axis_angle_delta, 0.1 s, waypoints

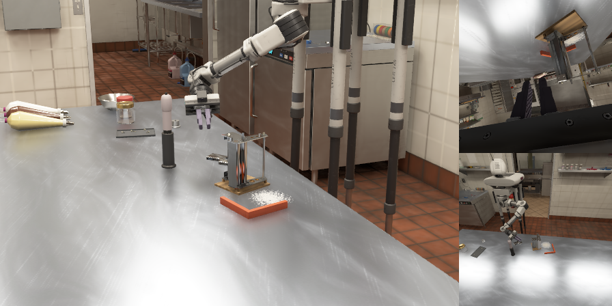R 684 316 149, 22 86 -46, -96 28 4, 13. Base. Camera 1283 2101 648, -34 -89 -30, -93 36 -1

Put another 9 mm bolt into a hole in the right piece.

position: 0.8 -5.0 -1.1; rotation: -0.89 0.37 -0.25 6.7; gripper: 1.4
base: 0.0 0.1 0.0
